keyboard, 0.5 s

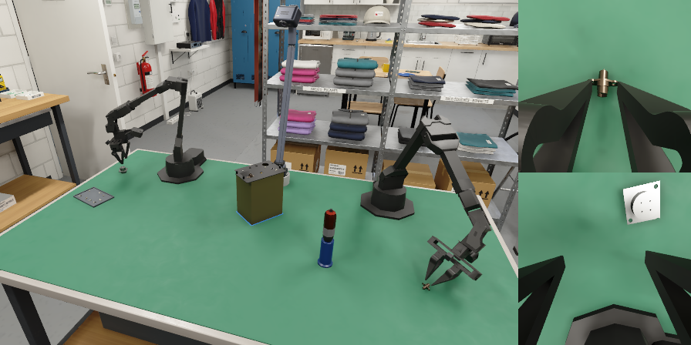R -620 656 1427, 9 100 1, -8 0 100, 62. L 500 720 734, -57 81 -16, -49 -17 86, 19. Camera 1507, 0 45 89, 100 0 0

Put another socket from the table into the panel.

R> a20 w38 i1 e7 j5
